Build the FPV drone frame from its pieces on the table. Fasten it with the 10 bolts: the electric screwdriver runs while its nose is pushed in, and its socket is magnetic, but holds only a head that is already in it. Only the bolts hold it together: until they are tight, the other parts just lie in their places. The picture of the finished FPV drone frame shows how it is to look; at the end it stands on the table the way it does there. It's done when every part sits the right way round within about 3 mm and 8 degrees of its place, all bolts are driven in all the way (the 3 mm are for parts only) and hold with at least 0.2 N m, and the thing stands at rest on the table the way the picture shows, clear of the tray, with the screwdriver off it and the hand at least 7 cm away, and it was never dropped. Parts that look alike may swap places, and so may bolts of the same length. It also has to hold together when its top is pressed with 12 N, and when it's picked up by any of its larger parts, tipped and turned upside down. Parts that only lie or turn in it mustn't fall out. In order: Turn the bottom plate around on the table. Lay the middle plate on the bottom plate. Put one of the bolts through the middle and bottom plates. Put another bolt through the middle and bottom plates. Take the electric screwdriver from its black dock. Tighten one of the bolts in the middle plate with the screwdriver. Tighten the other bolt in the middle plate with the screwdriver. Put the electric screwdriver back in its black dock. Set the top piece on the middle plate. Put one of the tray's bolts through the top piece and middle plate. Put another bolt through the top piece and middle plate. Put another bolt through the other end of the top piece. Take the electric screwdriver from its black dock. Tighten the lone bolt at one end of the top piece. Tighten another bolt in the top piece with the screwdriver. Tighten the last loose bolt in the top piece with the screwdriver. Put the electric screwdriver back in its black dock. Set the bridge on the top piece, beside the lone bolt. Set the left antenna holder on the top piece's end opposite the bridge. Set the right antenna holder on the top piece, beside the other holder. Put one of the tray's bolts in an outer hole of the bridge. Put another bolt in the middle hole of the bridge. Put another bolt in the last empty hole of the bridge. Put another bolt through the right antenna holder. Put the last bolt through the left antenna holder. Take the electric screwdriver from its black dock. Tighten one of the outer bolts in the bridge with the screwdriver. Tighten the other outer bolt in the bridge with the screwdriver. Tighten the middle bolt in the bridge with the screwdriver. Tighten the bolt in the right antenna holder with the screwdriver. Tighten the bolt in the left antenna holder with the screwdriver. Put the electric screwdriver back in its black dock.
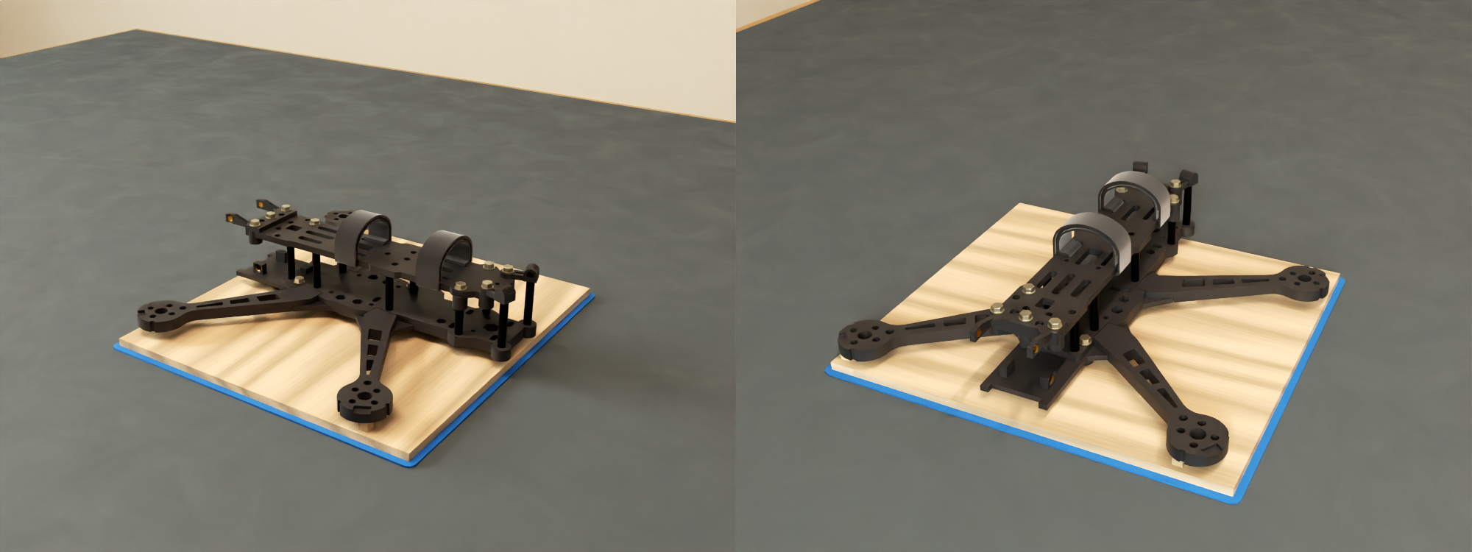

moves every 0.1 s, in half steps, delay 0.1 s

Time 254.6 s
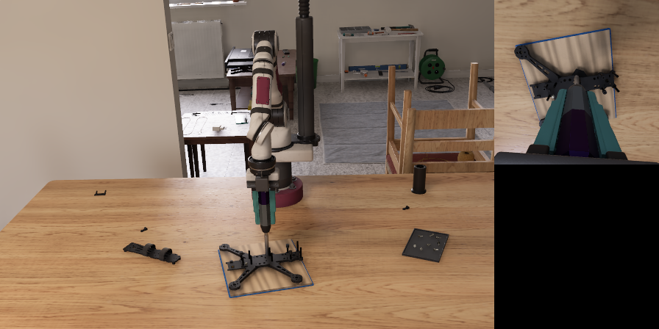C523 R500680578500600500600500492028

hold
hold
hold
hold
hold
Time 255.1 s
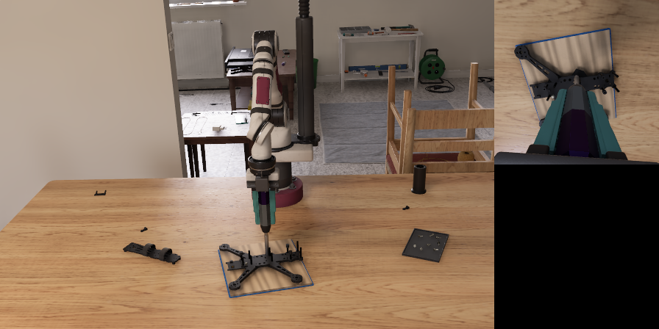C523 R500680578500600500600500492028

hold
hold
hold
hold
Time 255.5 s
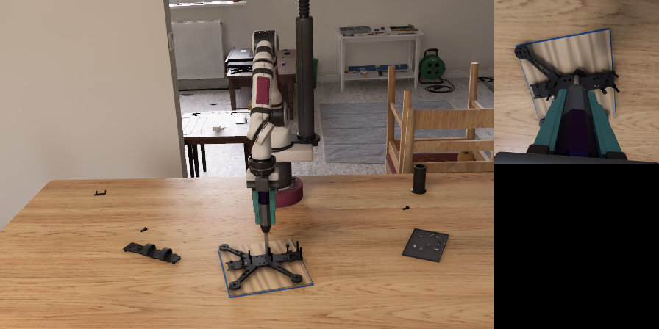C523 R500680578500600500600500492028

hold
hold
hold
hold
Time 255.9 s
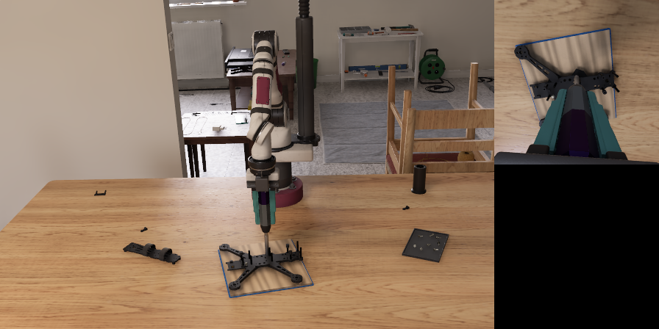C523 R500680578500600500600500492028

hold
R500506500
hold
hold
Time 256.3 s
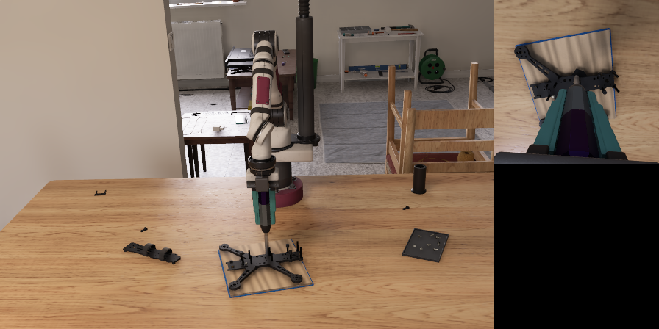C523 R500680578500600500600500492028

hold
hold
hold
hold
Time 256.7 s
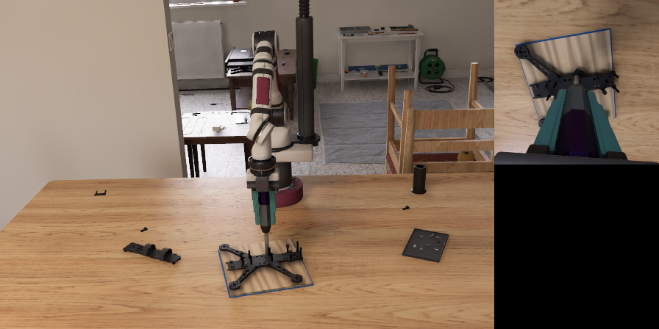C523 R500680578500600500600500493028

hold
R499506502
hold
hold
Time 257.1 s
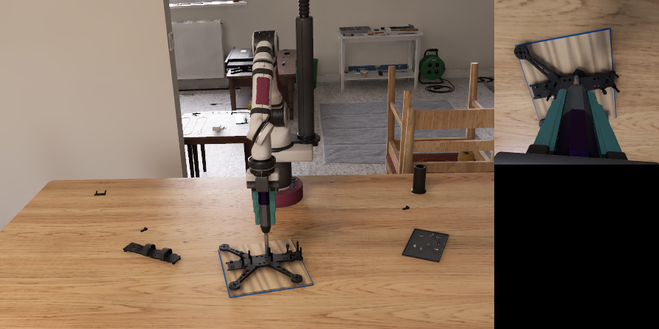C523 R500680578501600500600499492028

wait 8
R500504500
R502500501501500503500
R502498501501498503500
R500498500501494503500
R499498502500492500500
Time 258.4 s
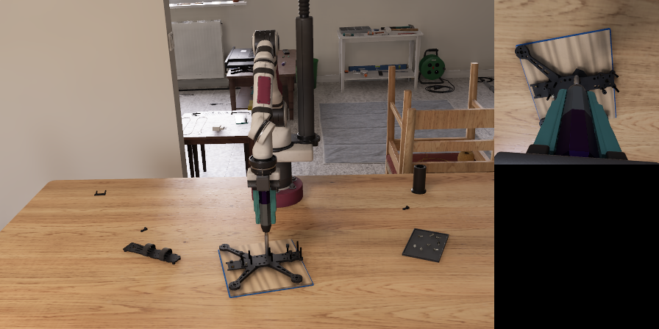C523 R500680578499600500600501493028

R499496502500490500500
R500492500500492500500
R500488500502496501500
R499488502
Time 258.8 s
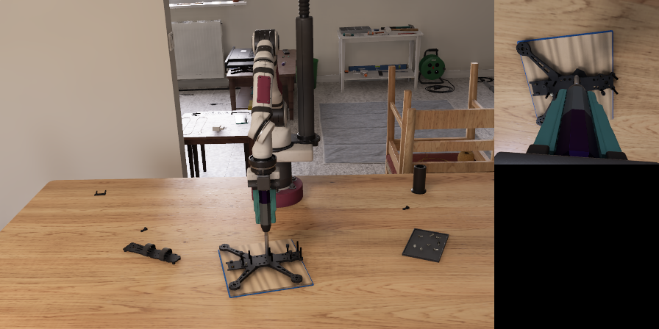C523 R500679578500600499600500499028

R497490501
R497492501
hold
R500496500
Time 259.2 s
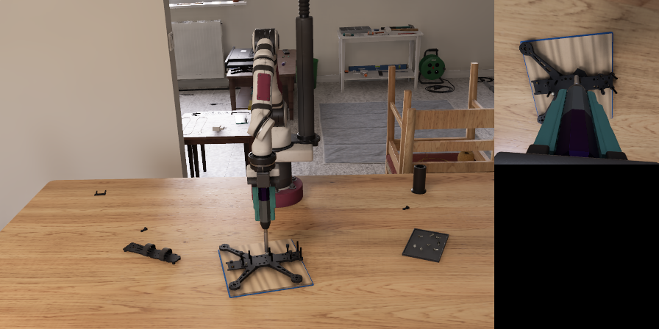C523 R500677578499600500600501499028

hold
R500498500
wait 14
R500496500
R500488500
R494480494500504500500
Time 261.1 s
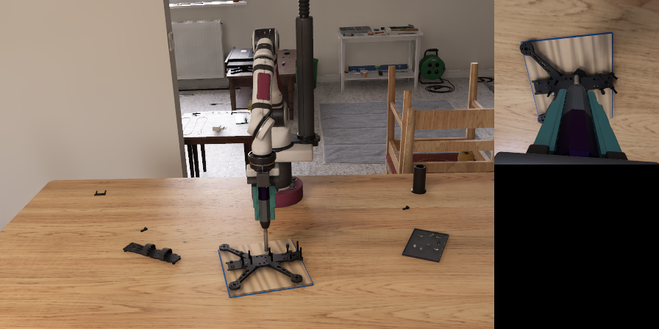C523 R499677578499600500600501499028

R486474485500512500500
R475474473500520500500
R462478460501528498500
R456488454501532498500
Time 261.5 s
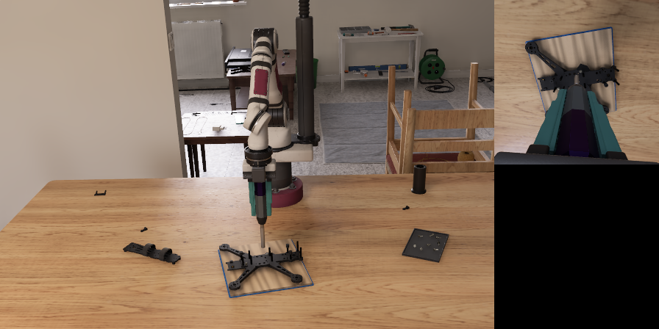C523 R497672575500600500600500491028

R459506458498532499500
R466518465497526501500
R479524478497516501500
R491522489
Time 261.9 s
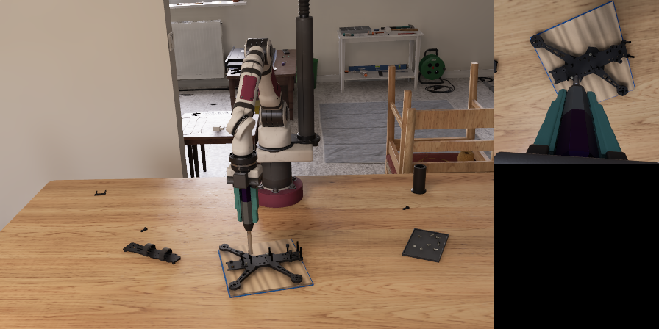C523 R487673566501600501595499468028

R497516498
R498508499
hold
hold
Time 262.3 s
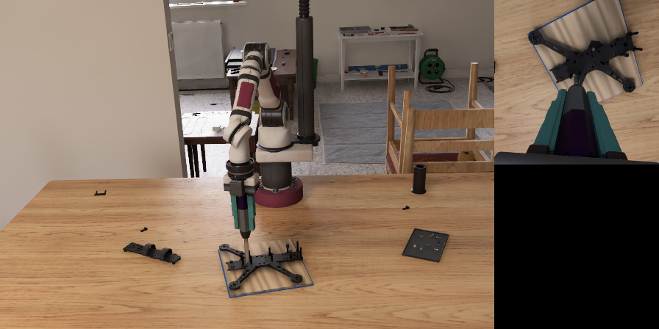C523 R487677565501600500594499467028

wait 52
R499502502501500503500
R498502503
R497502505
R495500504
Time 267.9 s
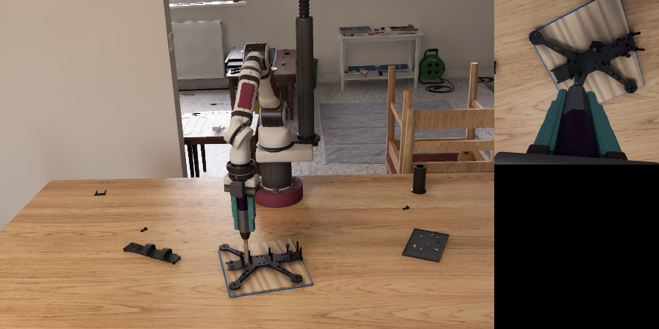C523 R486677566500600500594500467028

R496502502
R499504502
R502504501
R502504501
